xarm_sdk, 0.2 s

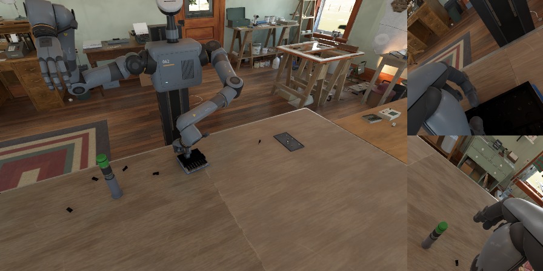R 375 -476 467, 0 0 -100, 100 0 0, 96, tips 17 -13 122, 29 106 123, 6 107 125, -18 107 121. L 431 -100 21, -1 0 -100, 95 30 -1, 7, tips 17 -29 108, 25 -59 109, 6 -45 63, -14 -43 56. Base. Camera 1181 -288 722, -74 30 -60, 38 92 -2
right.set_servo_cartesian([375.2, -475.6, 467.2, -179.8, 0.1, 89.8])
right.set_gripper_position(850)
right.move_thumb(16.8, -12.7, 122.0)
right.move_index(29.1, 106.0, 123.5)
right.move_middle(5.6, 106.9, 124.6)
right.move_ring(-18.0, 106.8, 121.1)
left.set_servo_cartesian([431.3, -100.5, 21.3, -179.6, 0.1, 107.7])
left.set_gripper_position(61)
left.move_thumb(17.5, -28.8, 108.1)
left.move_index(25.0, -59.2, 109.2)
left.move_middle(5.6, -45.3, 63.2)
left.move_ring(-13.6, -42.8, 56.1)
base.move(0.0, 0.0, 0.0)

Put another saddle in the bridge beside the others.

right.move_thumb(16.8, -12.6, 122.0)
right.move_index(29.1, 105.9, 123.5)
left.set_servo_cartesian([431.4, -100.6, 22.1, -179.6, 0.1, 107.7])
left.set_gripper_position(51)
left.move_thumb(17.5, -31.8, 108.1)
left.move_index(25.0, -60.9, 109.2)
left.move_middle(5.6, -45.3, 69.2)
left.move_ring(-13.6, -40.8, 62.1)
base.move(0.1, 0.0, 0.0)
